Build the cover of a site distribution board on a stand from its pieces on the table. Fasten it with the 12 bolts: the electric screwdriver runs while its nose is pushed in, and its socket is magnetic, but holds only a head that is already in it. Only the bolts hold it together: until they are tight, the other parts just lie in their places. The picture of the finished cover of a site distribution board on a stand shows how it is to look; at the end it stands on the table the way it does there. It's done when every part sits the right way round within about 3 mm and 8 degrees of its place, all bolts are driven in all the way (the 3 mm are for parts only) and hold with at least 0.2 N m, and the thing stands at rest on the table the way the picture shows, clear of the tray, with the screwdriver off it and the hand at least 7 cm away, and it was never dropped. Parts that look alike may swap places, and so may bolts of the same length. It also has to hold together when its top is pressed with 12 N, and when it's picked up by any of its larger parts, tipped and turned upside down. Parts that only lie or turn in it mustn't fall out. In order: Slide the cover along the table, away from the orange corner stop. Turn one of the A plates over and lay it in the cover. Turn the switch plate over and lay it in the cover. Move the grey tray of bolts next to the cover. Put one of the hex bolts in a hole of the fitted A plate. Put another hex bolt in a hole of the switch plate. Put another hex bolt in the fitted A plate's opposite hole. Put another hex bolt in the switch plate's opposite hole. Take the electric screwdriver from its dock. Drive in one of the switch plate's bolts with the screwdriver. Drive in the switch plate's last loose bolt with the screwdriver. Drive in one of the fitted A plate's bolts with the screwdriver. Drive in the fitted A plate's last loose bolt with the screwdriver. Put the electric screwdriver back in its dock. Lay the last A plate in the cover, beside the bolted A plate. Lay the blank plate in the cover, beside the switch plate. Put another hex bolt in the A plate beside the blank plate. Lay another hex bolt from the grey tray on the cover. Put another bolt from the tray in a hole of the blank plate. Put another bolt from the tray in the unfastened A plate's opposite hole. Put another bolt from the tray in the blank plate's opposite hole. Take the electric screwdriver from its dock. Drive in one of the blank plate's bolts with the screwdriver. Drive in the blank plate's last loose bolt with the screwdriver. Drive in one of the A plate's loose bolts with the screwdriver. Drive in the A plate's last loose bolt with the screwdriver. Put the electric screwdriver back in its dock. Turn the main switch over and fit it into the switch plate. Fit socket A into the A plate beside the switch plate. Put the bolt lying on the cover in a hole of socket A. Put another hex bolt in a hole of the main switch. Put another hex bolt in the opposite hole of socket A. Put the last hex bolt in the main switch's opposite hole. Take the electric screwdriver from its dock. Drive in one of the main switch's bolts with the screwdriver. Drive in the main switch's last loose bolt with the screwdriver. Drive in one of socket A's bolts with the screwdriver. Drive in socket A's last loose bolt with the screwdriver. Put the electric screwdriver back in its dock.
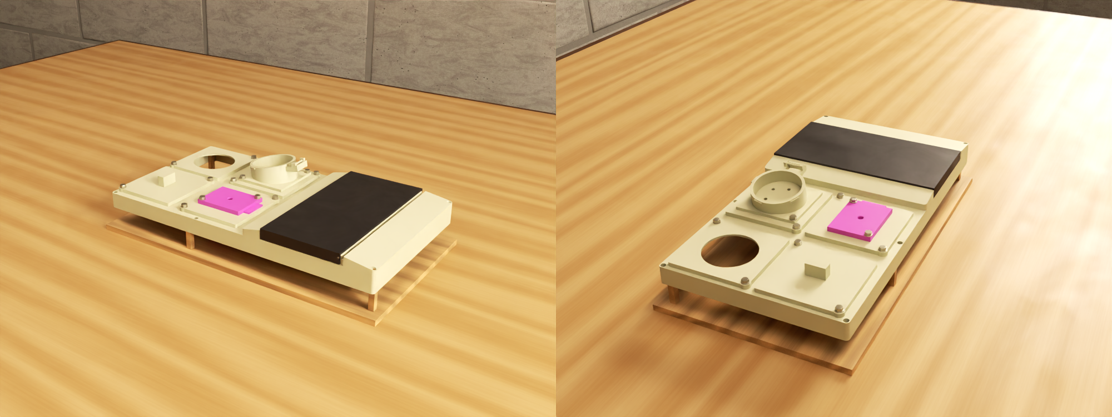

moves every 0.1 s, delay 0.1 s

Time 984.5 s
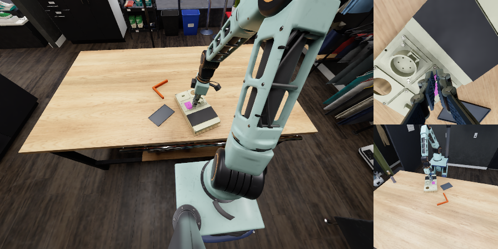C560 R512646371482598501493500400006e542511314

R500503500
R500502500
R500502500
R500502500
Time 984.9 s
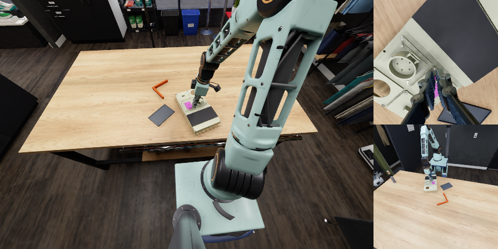C560 R512648371482598501493500400006e542512315

R500502500
R500499500
hold
hold
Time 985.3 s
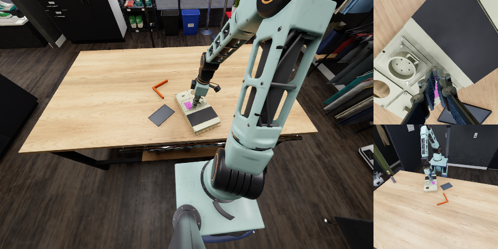C560 R512648371482598501493500400006e542512315

hold
hold
hold
hold
